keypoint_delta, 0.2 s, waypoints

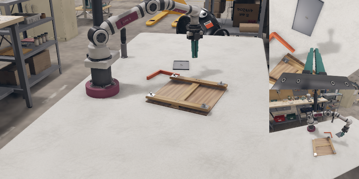R 319 563 1680, 4 100 -7, 99 -2 16, 6. Camera 1419, -1 41 91, 100 4 0

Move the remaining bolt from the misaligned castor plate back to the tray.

R480510539505500502493500503
